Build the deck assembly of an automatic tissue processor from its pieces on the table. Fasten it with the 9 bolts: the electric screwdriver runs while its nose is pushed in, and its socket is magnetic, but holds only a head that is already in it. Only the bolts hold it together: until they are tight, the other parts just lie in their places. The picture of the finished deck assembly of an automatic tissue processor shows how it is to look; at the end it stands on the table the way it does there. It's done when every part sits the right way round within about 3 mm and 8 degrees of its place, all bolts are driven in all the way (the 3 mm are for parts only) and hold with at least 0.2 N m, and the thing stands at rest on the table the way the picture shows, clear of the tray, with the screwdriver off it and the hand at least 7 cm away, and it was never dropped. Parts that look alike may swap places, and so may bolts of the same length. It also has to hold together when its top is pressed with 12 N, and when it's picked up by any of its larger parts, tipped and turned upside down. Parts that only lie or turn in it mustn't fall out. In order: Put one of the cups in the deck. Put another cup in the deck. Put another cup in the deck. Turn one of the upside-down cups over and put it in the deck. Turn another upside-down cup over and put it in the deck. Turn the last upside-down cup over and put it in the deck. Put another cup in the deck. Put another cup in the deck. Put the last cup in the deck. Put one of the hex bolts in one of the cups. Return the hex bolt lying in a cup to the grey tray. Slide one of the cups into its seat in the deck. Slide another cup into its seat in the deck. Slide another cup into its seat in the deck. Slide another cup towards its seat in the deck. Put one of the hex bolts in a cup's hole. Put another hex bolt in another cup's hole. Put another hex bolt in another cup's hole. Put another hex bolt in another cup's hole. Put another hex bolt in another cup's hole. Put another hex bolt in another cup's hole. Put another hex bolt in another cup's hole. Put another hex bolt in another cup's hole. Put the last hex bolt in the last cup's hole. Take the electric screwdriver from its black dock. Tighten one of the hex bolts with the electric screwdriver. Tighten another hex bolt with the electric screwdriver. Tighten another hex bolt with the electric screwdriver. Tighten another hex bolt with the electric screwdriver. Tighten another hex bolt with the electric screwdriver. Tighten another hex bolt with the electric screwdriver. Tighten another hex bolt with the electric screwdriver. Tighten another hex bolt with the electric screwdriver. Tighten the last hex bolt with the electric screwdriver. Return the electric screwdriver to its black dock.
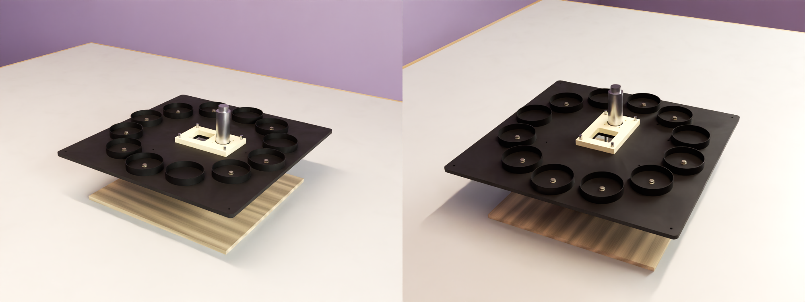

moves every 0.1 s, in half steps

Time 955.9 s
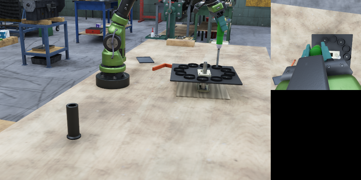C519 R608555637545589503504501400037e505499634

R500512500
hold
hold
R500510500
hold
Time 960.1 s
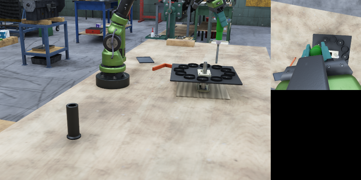C519 R607550638545589505509501400037e503498633

R455496524500506500500
R453504529500506500500
R462510524500504500500
R474512515
R486510507501502502500
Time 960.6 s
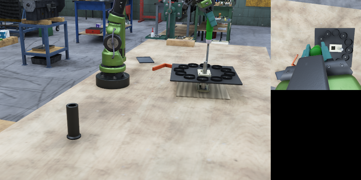C519 R596551644545589503505501400037e492494634

R495506504
R500506500
R500504500
hold
hold
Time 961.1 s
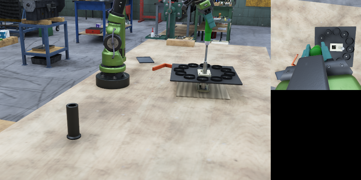C519 R595552645545589503504502400037e492494634

hold
hold
hold
hold
R500500500
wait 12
R500500500
R500504500
